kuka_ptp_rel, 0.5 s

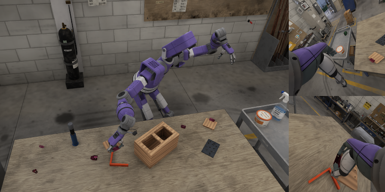R joints 17 74 37 65 30 -88 67, 291 -791 199, 3 -3 -100, -26 -97 2, 22, tips 17 21 106, 17 73 108, 6 45 66, -10 42 59. L joints 127 57 -43 106 80 -115 40, 462 281 480, 0 1 -100, -100 0 0, 96, tips 15 12 123, 21 -106 124, 4 -106 125, -13 -107 122. Torso joints 401. Base. Camera 967 -1343 1386, -49 59 -64, 75 66 3

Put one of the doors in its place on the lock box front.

R: PTP_REL {A1 0.09, A2 0.07, A3 -0.18, A4 -0.30, A5 0.12, A6 0.22, A7 -0.06}
R: GRIP(7.5)
L: PTP_REL {A1 0.10, A2 -0.14, A3 -0.03, A4 0.07, A5 0.00, A6 -0.11, A7 0.17}
SET_base({forward 10.8, left 67.4, turn_left 3.64})
